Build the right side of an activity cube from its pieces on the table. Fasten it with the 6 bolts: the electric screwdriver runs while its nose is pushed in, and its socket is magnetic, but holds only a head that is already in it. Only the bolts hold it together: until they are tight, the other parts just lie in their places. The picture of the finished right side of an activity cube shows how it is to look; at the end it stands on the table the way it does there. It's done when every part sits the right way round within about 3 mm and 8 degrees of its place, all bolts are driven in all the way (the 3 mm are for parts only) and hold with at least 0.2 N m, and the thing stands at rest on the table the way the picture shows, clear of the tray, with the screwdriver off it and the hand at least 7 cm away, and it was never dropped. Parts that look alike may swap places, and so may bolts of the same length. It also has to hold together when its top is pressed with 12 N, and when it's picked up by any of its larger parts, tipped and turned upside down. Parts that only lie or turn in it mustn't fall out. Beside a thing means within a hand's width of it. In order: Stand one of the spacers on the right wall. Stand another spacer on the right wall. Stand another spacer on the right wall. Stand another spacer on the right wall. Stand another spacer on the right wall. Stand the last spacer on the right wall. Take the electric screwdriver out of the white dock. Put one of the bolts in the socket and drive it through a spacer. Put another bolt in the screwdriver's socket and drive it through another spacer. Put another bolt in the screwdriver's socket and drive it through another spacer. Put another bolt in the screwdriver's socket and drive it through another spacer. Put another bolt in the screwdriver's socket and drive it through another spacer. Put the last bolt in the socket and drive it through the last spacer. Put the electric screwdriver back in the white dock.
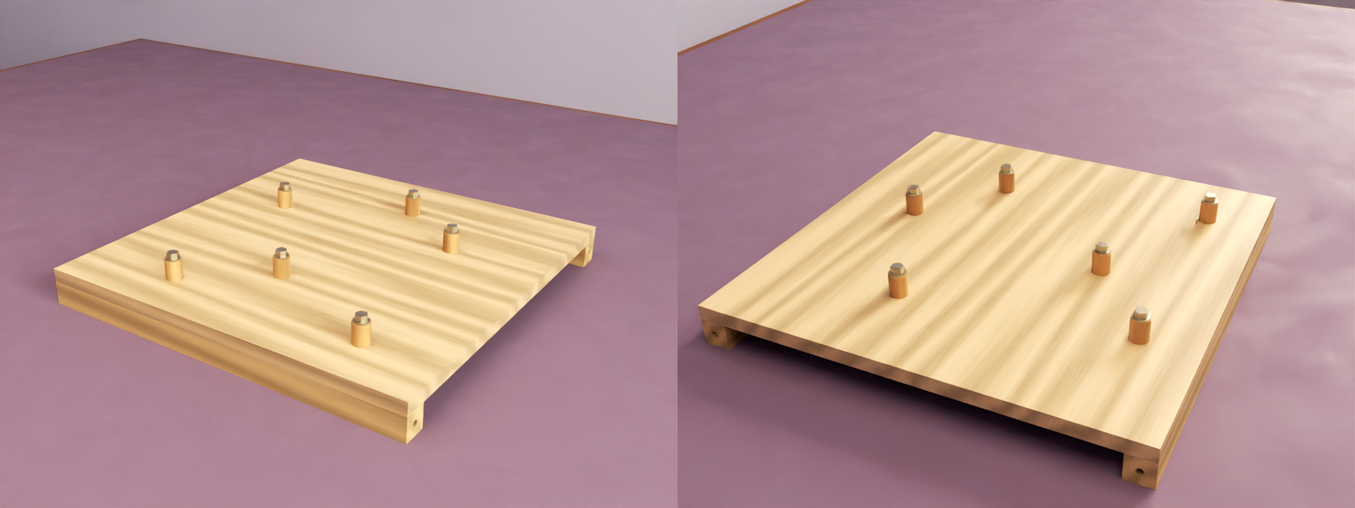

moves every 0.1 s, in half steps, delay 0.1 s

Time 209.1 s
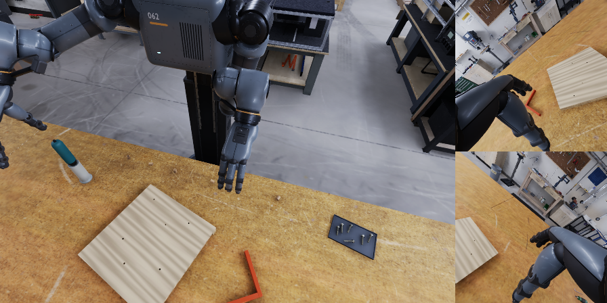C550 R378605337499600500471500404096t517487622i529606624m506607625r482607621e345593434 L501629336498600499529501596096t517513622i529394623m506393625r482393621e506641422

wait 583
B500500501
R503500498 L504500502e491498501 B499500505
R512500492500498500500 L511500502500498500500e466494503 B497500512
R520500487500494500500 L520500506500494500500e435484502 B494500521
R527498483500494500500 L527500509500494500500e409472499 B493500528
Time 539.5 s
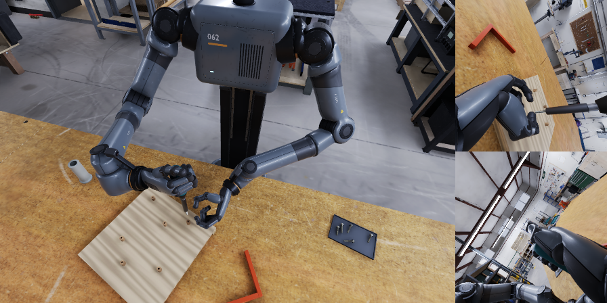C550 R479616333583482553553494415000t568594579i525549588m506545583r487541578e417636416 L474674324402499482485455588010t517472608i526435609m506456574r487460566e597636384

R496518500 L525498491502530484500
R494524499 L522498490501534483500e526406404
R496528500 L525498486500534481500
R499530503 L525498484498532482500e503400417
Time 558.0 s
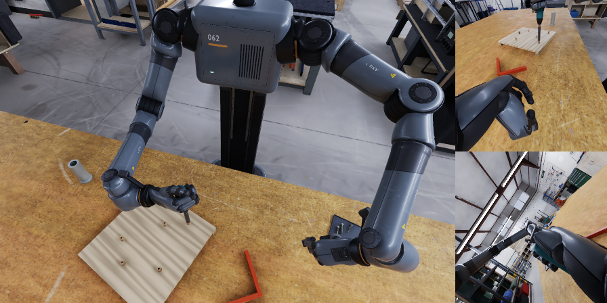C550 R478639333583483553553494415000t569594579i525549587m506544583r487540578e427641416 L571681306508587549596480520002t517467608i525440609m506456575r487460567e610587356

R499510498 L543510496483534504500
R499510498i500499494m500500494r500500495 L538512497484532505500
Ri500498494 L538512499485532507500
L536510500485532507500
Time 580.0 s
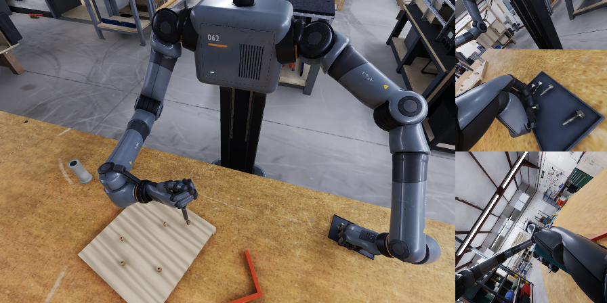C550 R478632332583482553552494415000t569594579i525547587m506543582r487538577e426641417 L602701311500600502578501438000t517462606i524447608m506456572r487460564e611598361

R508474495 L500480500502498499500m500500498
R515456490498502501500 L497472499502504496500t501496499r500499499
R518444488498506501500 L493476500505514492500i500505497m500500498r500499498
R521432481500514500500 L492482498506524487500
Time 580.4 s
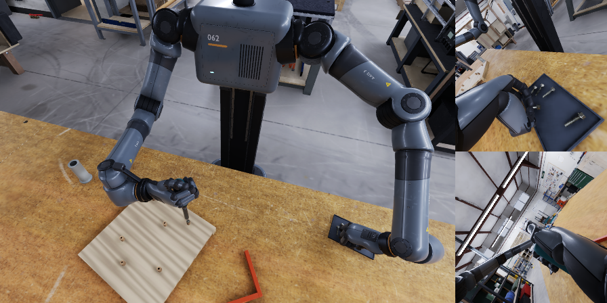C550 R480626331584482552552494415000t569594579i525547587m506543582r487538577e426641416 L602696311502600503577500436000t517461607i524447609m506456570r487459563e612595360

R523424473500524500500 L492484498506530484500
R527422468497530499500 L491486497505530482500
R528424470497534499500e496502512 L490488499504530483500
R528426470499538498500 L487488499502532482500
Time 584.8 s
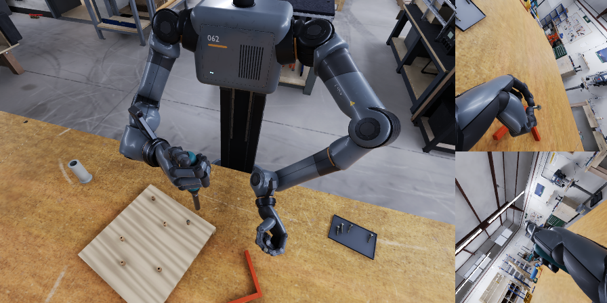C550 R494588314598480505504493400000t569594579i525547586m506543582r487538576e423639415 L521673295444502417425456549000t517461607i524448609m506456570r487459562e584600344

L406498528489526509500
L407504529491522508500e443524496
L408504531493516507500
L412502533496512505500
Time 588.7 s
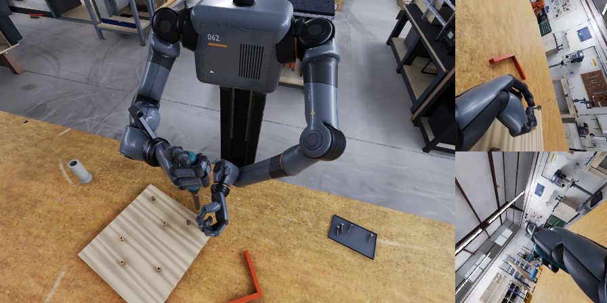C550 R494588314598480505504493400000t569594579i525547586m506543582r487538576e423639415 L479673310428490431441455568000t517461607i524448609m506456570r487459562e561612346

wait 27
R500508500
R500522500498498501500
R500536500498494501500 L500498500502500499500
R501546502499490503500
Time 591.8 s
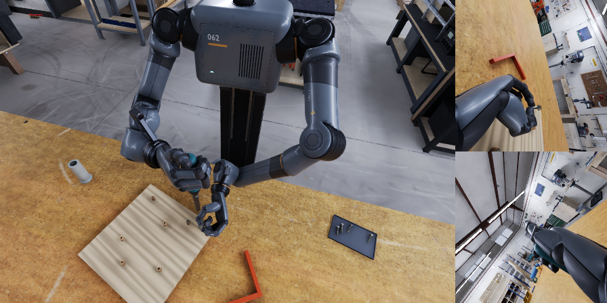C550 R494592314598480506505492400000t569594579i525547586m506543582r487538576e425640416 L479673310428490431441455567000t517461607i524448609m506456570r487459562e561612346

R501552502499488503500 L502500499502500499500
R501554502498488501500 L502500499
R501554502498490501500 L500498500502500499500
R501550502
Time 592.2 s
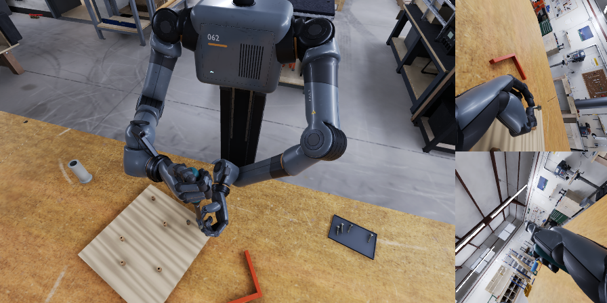C550 R494603314597481514513492401000t569594579i525547586m506543582r487538576e429642417 L479673309428492431441455567000t517461607i524448609m506456570r487459562e561612345

R499542503499496503500r500500495
R497534502 L501498502503500501500
R497526499m500500494
R500518500
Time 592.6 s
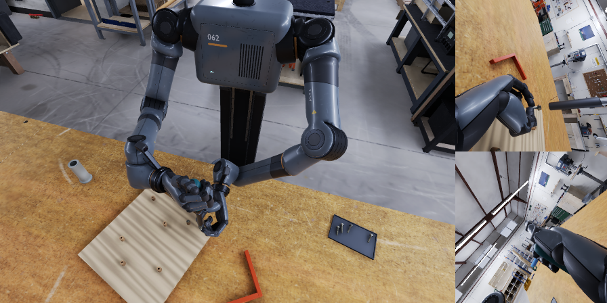C550 R493613314597481517515491402000t569594579i525547586m506543582r487538576e431643418 L479672309428493431441454566000t517461607i524448609m506456570r487459562e562611345

R501508502
R501502502
hold
hold
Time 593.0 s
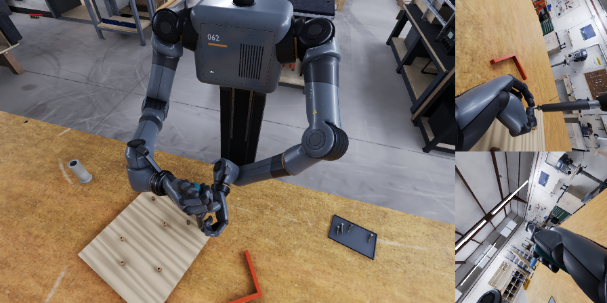C550 R493614314597481517515492402000t569594579i525547586m506542582r487538576e431643418 L479672309428493431441454566000t517461607i524448609m506456570r487459562e562611345

R500498500
hold
Rr500500494
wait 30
L497498499
L494496499498500501500
L496494500
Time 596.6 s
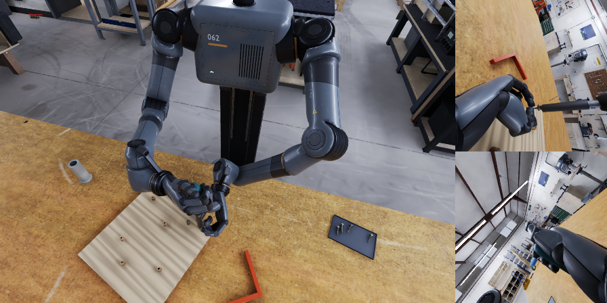C550 R493614314597481517515492402000t569594579i525547586m506542582r487537576e431643418 L479672309428492431441454566000t517461607i524448609m506456570r487459562e561611345

L498496501498500501500
L501496502
L501496502
L500496500
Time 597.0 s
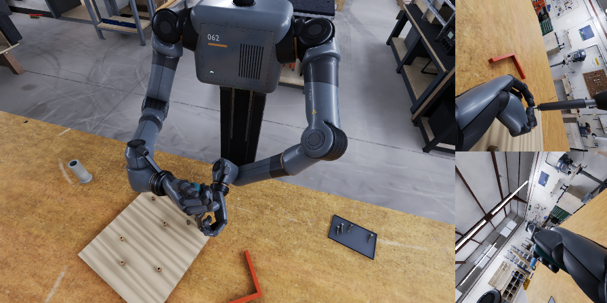C550 R493614314597481517515492402000t569594579i525547586m506542582r487537576e431643418 L479671309428492431441454567000t517461607i524448609m506456570r487459562e561611345

L499496498
L502498499
Rm500500494 L503500501
L502500503
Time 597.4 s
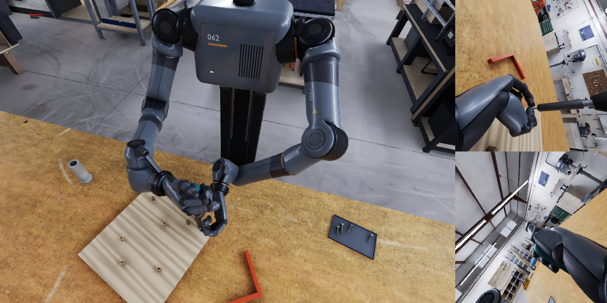C550 R493615314597481517515491402000t569594579i525547586m506542582r487537576e431643418 L479671309428491431441454567000t517461607i524448609m506456570r487459562e562611345

L499500506
hold
L497500502
Ri500499494 L497500499t500497499
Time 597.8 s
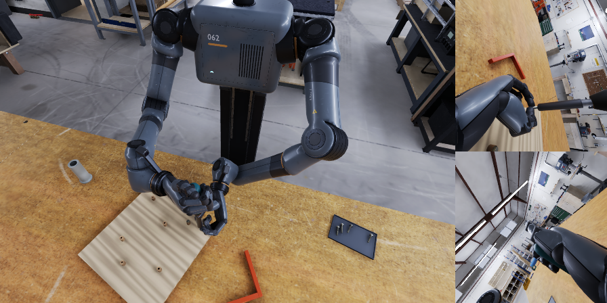C550 R493615314597481517515492402000t569594579i525547586m506542582r487537575e431643418 L478671310428492431441454567000t517461607i524448609m506456570r487459562e561611345

L499500498
L502500499
L503500501
hold
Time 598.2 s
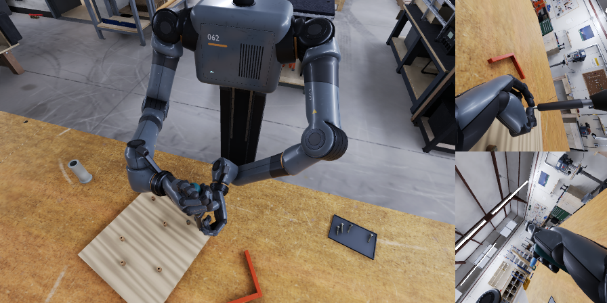C550 R493615314597481517515492402000t569594579i525547586m506542581r487537575e431643418 L478671309428492431441454567000t517461607i524448609m506456570r487459562e561611345

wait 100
Lt501497499
hold
hold
hold
hold
hold
hold
hold
hold
Lt501498500i500503498
Lt500499500i500501500
Lt500501500i500499500
Lt500502500i500498500
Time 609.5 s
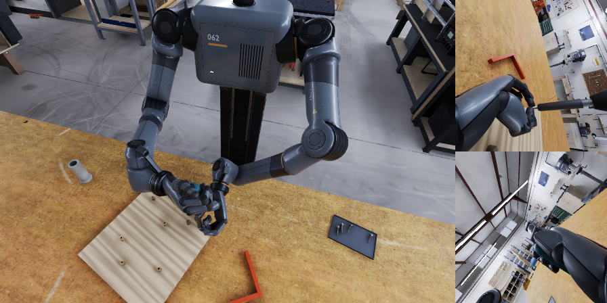C550 R493615314597481517515491402000t569594579i525547586m506542581r487537575e431643418 L478671309428492431441454567000t517462608i524448609m506456570r487459562e561611345

Lt500502500i500498500
L500500500t500503500i500497500
Lt500505500i501494500m500500501r500500501
Lt500503500m500500503r500501503
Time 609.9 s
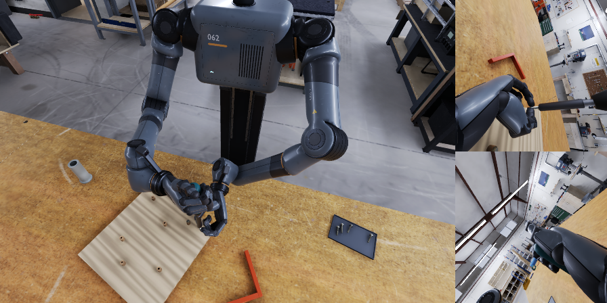C550 R493614314597481517516491402000t569594579i525547586m506542581r487537575e431643418 L478671309428492431441454567000t517464608i525445609m506456570r487459562e561611345

Lt500502500m500500504r500501503
Lr500501503
Lt500503500i500497500m500500502
L500502500t500505500i500494500
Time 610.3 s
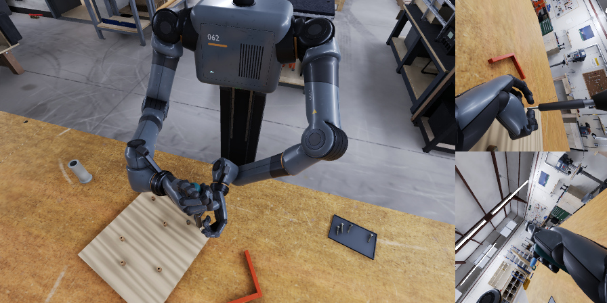C550 R493614314597481517515492402000t569594579i525547586m506542581r487537575e431643418 L478671309428492431441454567002t517467608i525440609m506456574r487460566e561611345

L504506502
L516504514
L527502520500498500500
L536500522503492498500e516498499
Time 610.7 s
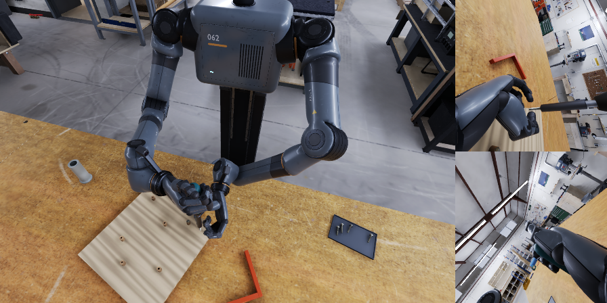C550 R493615314597481517515492402000t569594579i525547586m506542581r487537575e431643418 L481672311428492431441454566010t517472608i526435609m506456575r487460566e563612345

R499498498 L536500519507484493500
R490500492500502500500 L529500512511478491500
R480502487 L523502509513474491500
R474504481 L522500507516472492500
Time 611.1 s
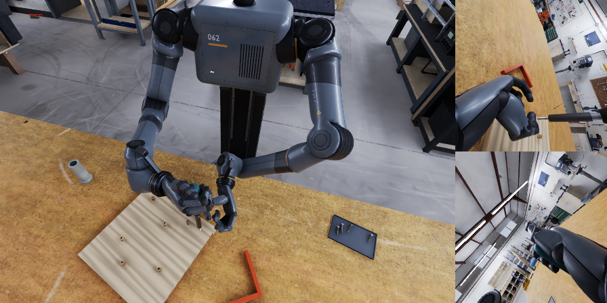C550 R492615313597481516515492401000t569594579i525547586m506542581r487537575e431643417 L488672314437500422431453555010t517472608i526435609m506456575r487460566e566613346

R470506476499502503500 L522498507517470494500
R464506471499504503500 L522498505521470499500
R460508468500506500500 L524498504521472503500i500501500
R457510466500508500500 L527500504522474505500
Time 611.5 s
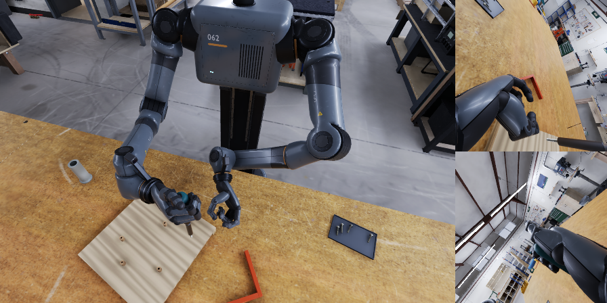C550 R485616307597481514513492401000t569594579i525547586m506542581r487537575e431641413 L494673315456514411420449532010t517472608i526435609m506456575r487460566e567615348

R453512464499508503500 L527498504523474506500
R450514459499510503500 L524498504524476511500
R453516457500514500500 L523498502525476513500
R458518461500514500500 L524500504525478513500
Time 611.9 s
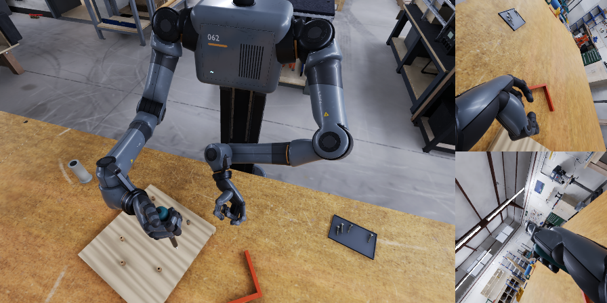C550 R474620298598481507506492401000t569594579i525547586m506542581r487537575e430639408 L500673316471528408420441507010t517472608i526435609m506456575r487460566e572616349

R462516467499514503500 L525500503525480513500
R468516473499512503500 L527498501526480514500t501499500
R474518479501512502500 L527496501528482513500
R481518481500512500500 L526498500529482515500t500499500i500501500
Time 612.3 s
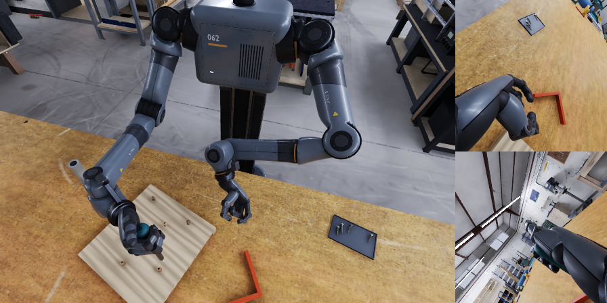C550 R466624291598481498496491400000t569594579i525547586m506542581r487537575e431637405 L506674316482543412427434482009t517472608i526435609m506456575r487460566e579616350

R486518485500510500500 L528498499529482515500
R491516494501506502500 L531500499529484515500t500498499i500503499m500500499r500500499
R496510498501504502500 L532500501528486513500t501496499i500505498m500500497r500500497
R497504499 L533500500529486512500t500500501i500499500m500500499r500500499
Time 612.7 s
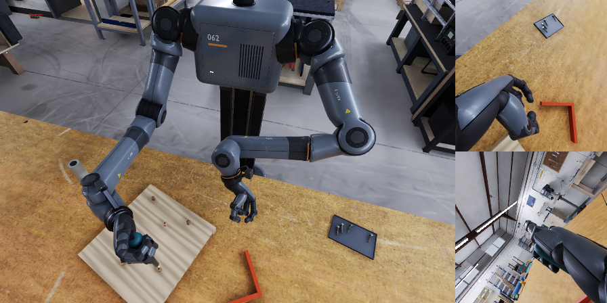C550 R463628288598481492490492401000t569594579i525547586m506542581r487537575e432638404 L513675317487560421438433459007t517470607i525438609m506456574r487460566e587614352

L533500500529484512500t500501501i500498501m500500502r500500502
R501498502 L532500498526486511500i500498501m500500502
L531500499524488508500
L528500499522490507500
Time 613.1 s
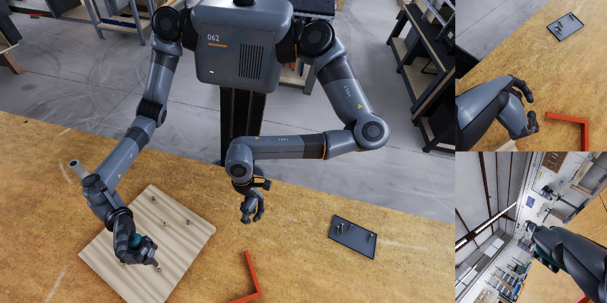C550 R463628288598480491489492401000t569594579i525547586m506542581r487537575e432638404 L520675317488574434449438440007t517470608i525437609m506456575r487460567e594611355

L526502500520490506500t500499500i500501500
L527500501519490504500
L523498502517492504500
L513498501
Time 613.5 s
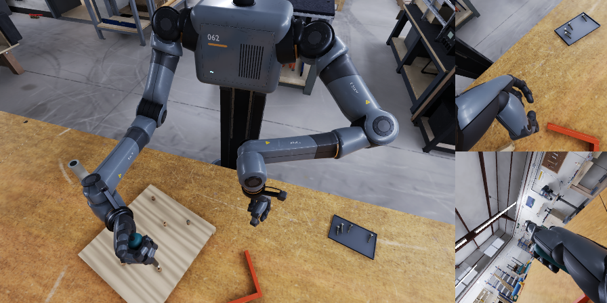C550 R463628288598480491489492401000t569594579i525547586m506542581r487537575e432638404 L525676318490583445457446428006t517470608i525438609m506456575r487460567e599609356

hold
hold
hold
L500500500
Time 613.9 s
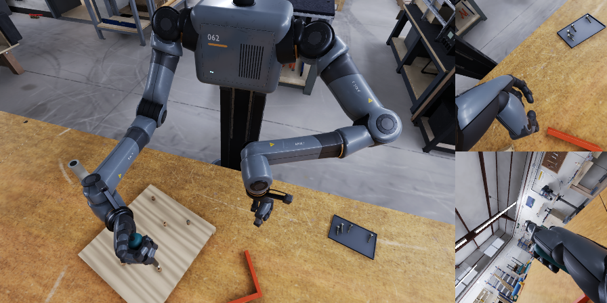C550 R463628288598480491489492401000t569594579i525547586m506542581r487537575e432638404 L526676318490584447457448426006t517469608i525438609m506456575r487460567e599609356

hold
hold
hold
hold
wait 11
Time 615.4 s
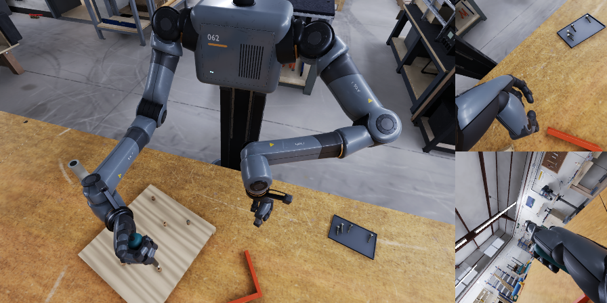C550 R463628288598480491489492401000t569594579i525547586m506542581r487537575e432638404 L526676318490584447457448426006t517469608i525438609m506456575r487460567e599609356

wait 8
R500500500
R499502498
R499504498
R499504498
R500504500
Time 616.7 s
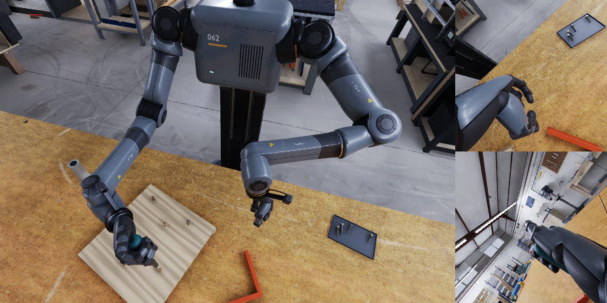C550 R463629287598480491489492401000t569594579i525547586m506542581r487537575e432637404 L526676318490584447457448426006t517469608i525438609m506456575r487460567e599609356

R500502500
hold
R501498502
hold
hold
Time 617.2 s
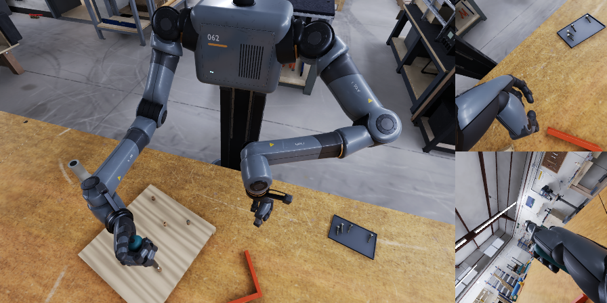C550 R463630287598480491489492401000t569594579i525547586m506542581r487537575e432637404 L526676318490584447457448426006t517469608i525438609m506456575r487460567e599609356

hold
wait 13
R500500500
R499506498
R499508498
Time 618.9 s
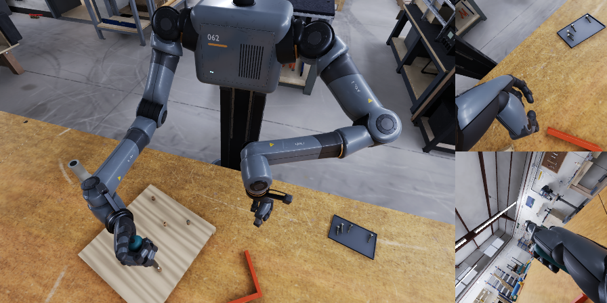C550 R463631287598480491490492401000t569594579i525547586m506542581r487537575e432637403 L526676318490584447457448426006t517469608i525438609m506456575r487460567e599609356

R500508500
R501506502
R501506502
R499506503
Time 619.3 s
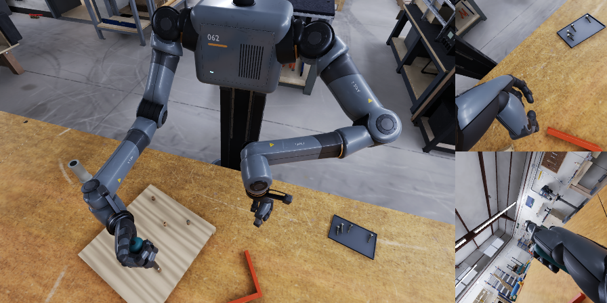C550 R463633287598480491489492401000t569594579i525547586m506542581r487537575e433637403 L526676318490584447457448426006t517469608i525438609m506456575r487460567e599609356

R499506503
R499506503
R499506503
R501506502
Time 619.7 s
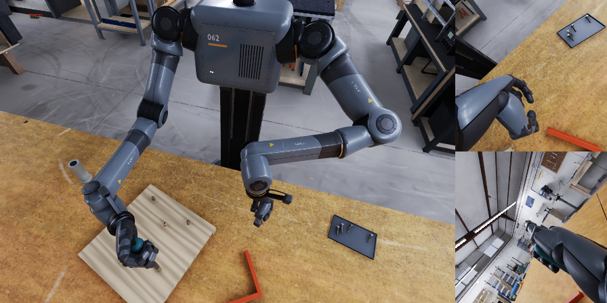C550 R462634287598480491489492401000t569594579i525547586m506542581r487537575e433637403 L526676318490584447457448426006t517469608i525438609m506456575r487460567e599609356

R501506502
R500504500
R500504500
R500504500
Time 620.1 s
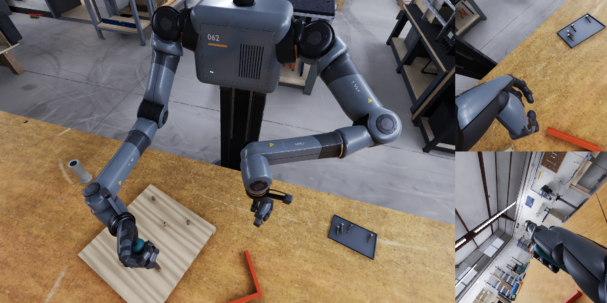C550 R462636287598480491489492401000t569594579i525547586m506542581r487537575e434637403 L526676318490584447457448426006t517469608i525438609m506456575r487460567e599609356

hold
R501498502
hold
hold
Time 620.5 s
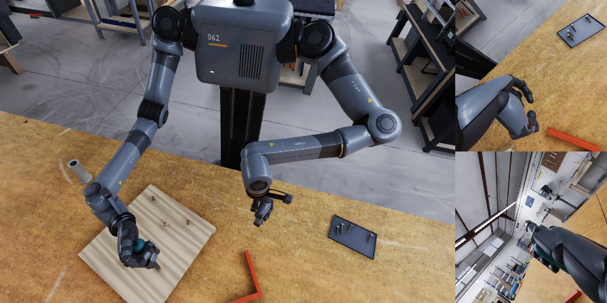C550 R463636288598481491490492401000t569594579i525547586m506542581r487537575e434637403 L526676318490584447457448426006t517469608i525438609m506456575r487460567e599609356

hold
hold
hold
R500498500
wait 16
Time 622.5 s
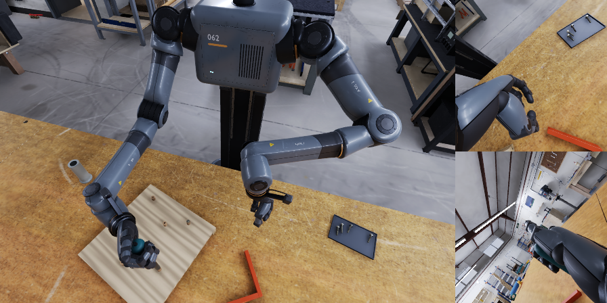C550 R463636287598480491489492401000t569594579i525547586m506542581r487537575e434637403 L526676318490584447457448426006t517469608i525438609m506456575r487460567e599609356

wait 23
R501500502
R501506502
R500510500
R498514501
hold
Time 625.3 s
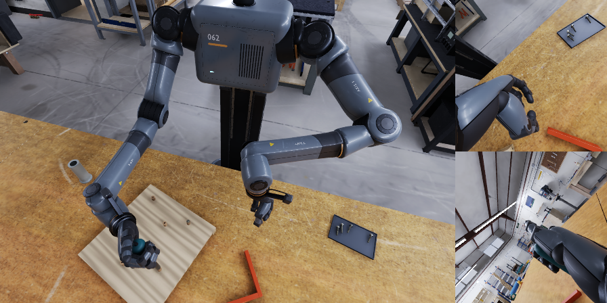C550 R463636288598481491490492401000t569594579i525547586m506542581r487537575e434637402 L526676318490584447457448426006t517469608i525438609m506456575r487460567e599609356

hold
R497510499
hold
R499510498
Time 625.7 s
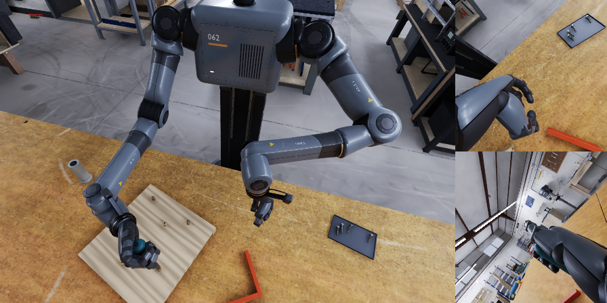C550 R463637288598481491490492401000t569594579i525547586m506542581r487537575e434637402 L526676318490584447457448426006t517469608i525438609m506456575r487460567e599609356

R500512500
hold
R497510502
R497510502
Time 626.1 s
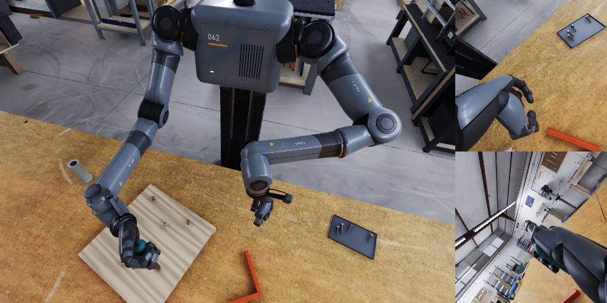C550 R463637288598481491490492401000t569594579i525547586m506542581r487537575e434637402 L526676318490584447457448426006t517469608i525438609m506456575r487460567e599609356

hold
R497512499
hold
hold
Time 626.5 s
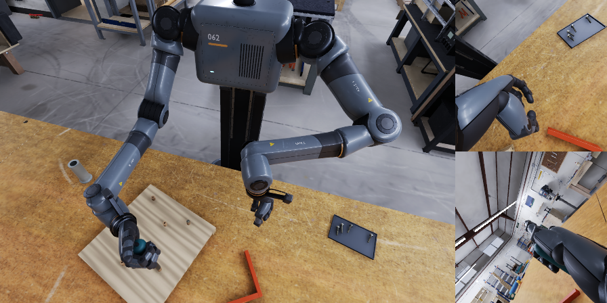C550 R463638288598481491490491401000t569594579i525547586m506542581r487537575e434637402 L526676318490584447457448426006t517469608i525438609m506456575r487460567e599609356

hold
hold
Re537508495 L501500497
L514498489
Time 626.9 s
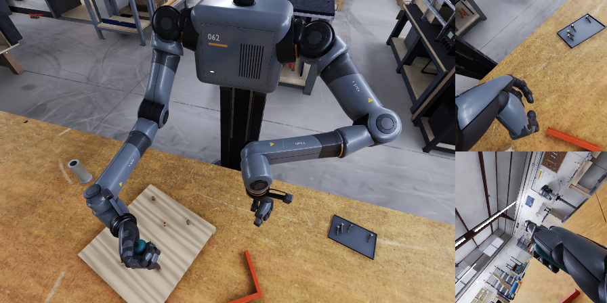C550 R463638288598481491490492401000t569594579i525547586m506542582r487537575e437638402 L526676318490584447457448426006t517469608i525438609m506456575r487460567e599609356

R500512500 L533496474t500501500
L554498462t500500499
R498512501 L570500457t500499500i500501500
L583500458502494499500t500498499i500502499r500500499
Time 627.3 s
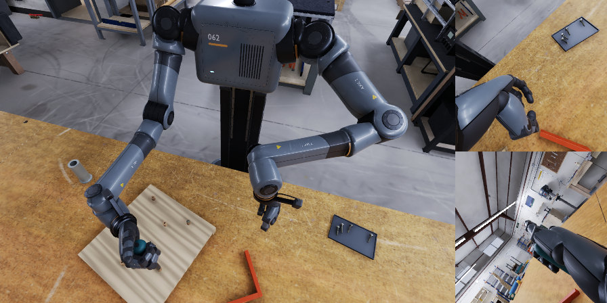C550 R463638288598481491490491401000t569594579i525547586m506542581r487537575e439638401 L535675312490584447457448426006t517470608i525438609m506456575r487460567e605605358

L589502464506488498500t500496498i499504498m500500497r500500497
R497510499 L588506474511482498500t501494497i500506497
R497512499 L585508483513474499500t501496499i500504499m500500497r500500497
L578508492516470499500t501496499i500503499m500500497r500500497
